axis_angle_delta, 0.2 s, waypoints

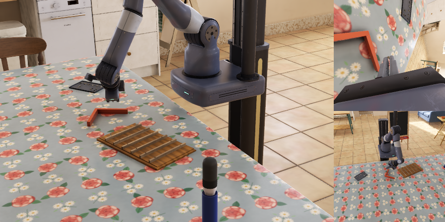R 419 -53 75, -33 -67 -67, -28 -61 74, 6. Base. Camera 1001 1652 773, -39 -83 -40, -90 44 -3

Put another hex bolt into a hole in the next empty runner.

position: -0.5 5.1 0.1; rotation: -0.28 -0.93 -0.23 13.2; gripper: 0.0
base: 0.0 0.0 0.0
